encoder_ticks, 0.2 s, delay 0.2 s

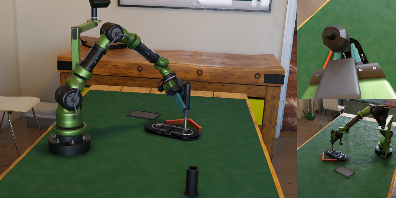R joints -41 33 4 92 -69 66 88, 452 244 896, 54 -34 -77, -53 -85 0, 28. Camera 495 -1532 1449, -11 95 -29, 99 12 3
1586,2426,2096,3096,1259,2801,3053,28

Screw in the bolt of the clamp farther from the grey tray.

1590,2426,2096,3098,1260,2794,3054,0
